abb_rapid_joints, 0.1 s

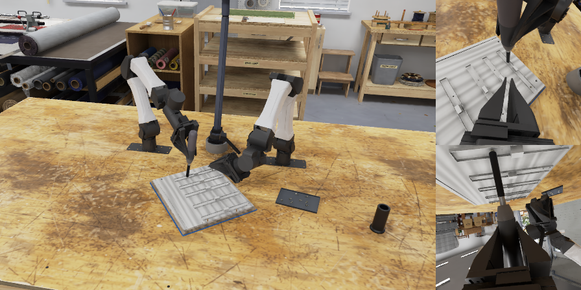R joints 47 -25 139 7 90 0, 294 -48 135, 58 63 -51, -73 68 0, 31. L joints 22 5 131 26 37 111, 290 32 98, -14 -81 -57, -99 17 0, 9. Camera 1373 222 798, -86 -14 -49, -17 99 2
T_ROB_R: MoveAbsJ [46.9,-25.1,139.4,6.5,89.6,0.0], vmax, fine, tool0;
T_ROB_R: g_MoveTo 31.2;
T_ROB_L: MoveAbsJ [22.3,5.5,131.3,25.9,37.0,111.3], vmax, fine, tool0;
T_ROB_L: g_MoveTo 8.7;

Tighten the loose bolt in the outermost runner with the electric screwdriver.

T_ROB_R: MoveAbsJ [46.9,-26.9,141.3,4.7,89.6,0.0], vmax, fine, tool0;
T_ROB_R: g_MoveTo 26.6;
T_ROB_L: g_MoveTo 8.5;
